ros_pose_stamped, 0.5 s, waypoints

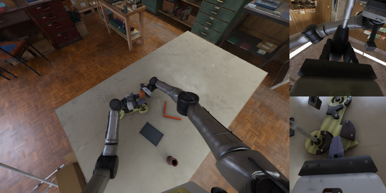R 578 -80 31, -35 81 -47, 92 40 1, 0. L 506 -82 165, 0 -100 2, 100 0 -1, 35. Base. Head -16 62. Camera 223 -18 738, 45 -13 -88, -27 -96 0
right_pose: {position: {x: 0.5775, y: -0.0799, z: 0.0313}, orientation: {x: -0.465, y: -0.719, z: -0.287, w: 0.429}}
right_gripper: {position: 0.0000}
left_pose: {position: {x: 0.5064, y: -0.0820, z: 0.1651}, orientation: {x: 0.494, y: 0.494, z: -0.508, w: 0.504}}
left_gripper: {position: 0.0348}
base: {forward: 0.0000, left: 0.0000, turn_left: 0.000}
head: {pan: -0.275, tilt: 1.082}

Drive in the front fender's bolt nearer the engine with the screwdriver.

right_pose: {position: {x: 0.5728, y: -0.0801, z: 0.0216}, orientation: {x: -0.469, y: -0.721, z: -0.281, w: 0.426}}
right_gripper: {position: 0.0003}
left_pose: {position: {x: 0.5237, y: -0.0522, z: 0.1718}, orientation: {x: 0.492, y: 0.496, z: -0.506, w: 0.506}}
left_gripper: {position: 0.0000}
base: {forward: 0.0002, left: 0.0000, turn_left: 0.000}
